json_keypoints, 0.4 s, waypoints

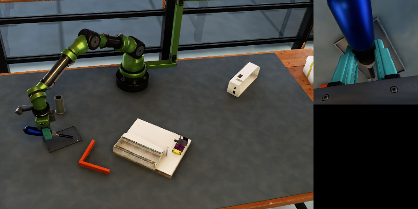R 346 -423 56, 0 7 -100, -100 4 0, 30. Camera 1477 -307 1243, -70 21 -68, 23 97 7
{"arm": {"points": [345.7, -431.9, 175.3, 370.4, -424.5, 55.5, 321.0, -422.4, 55.7]}}

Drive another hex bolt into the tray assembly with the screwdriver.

{"arm": {"points": [358.6, -419.6, 166.4, 378.5, -412.1, 46.6, 339.0, -410.5, 46.7]}}
